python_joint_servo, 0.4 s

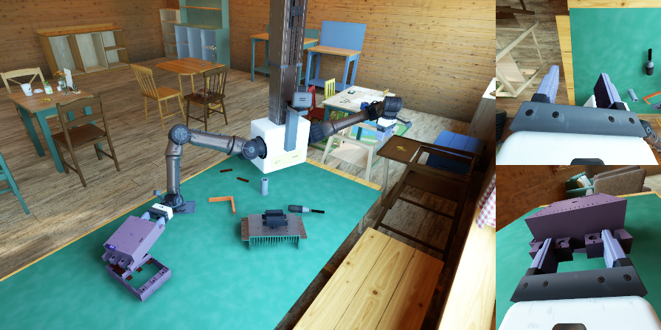R joints 33 120 -93 106 -39 -61 -15, 215 -819 110, 62 -79 1, -79 -62 -1, 71. L joints 135 64 -100 105 119 -115 56, 402 369 351, 0 0 -100, 17 -98 0, 60. Torso joints 143. Base. Camera 1286 -904 1024, -75 40 -53, 47 88 0
right.servo_j([0.572, 2.093, -1.615, 1.848, -0.687, -1.062, -0.259])
right.gripper.move(0.071)
left.servo_j([2.364, 1.113, -1.740, 1.828, 2.070, -2.004, 0.970])
left.gripper.move(0.060)
torso.move(0.143)
base.move(0.000, 0.000, 0.000)

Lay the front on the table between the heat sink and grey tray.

right.servo_j([0.579, 2.174, -1.742, 1.974, -0.752, -1.178, -0.210])
right.gripper.move(0.061)
left.servo_j([2.365, 1.115, -1.740, 1.831, 2.072, -2.005, 0.972])
